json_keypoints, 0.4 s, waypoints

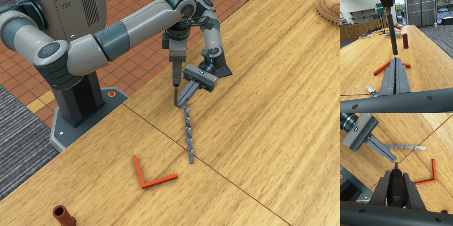R 623 -20 308, 0 -1 -100, 62 -78 1, 29. L 624 1 149, 8 -99 -13, -100 -9 1, 2. Base. Camera 1058 -569 1020, -39 47 -79, 76 65 0
{"right": {"points": [623.6, -18.8, 428.3, 608.3, -0.7, 308.2, 638.5, -38.8, 308.5]}, "left": {"points": [613.5, 119.5, 163.6, 612.8, 0.0, 148.6, 634.3, 1.8, 148.4]}, "base": [0.0, 0.0, 0.000]}

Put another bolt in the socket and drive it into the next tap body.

{"right": {"points": [623.5, -18.8, 429.2, 611.0, -4.3, 309.1, 635.6, -35.3, 309.3]}, "left": {"points": [613.3, 110.7, 164.5, 613.5, -8.9, 150.4, 633.4, -7.2, 150.3]}}
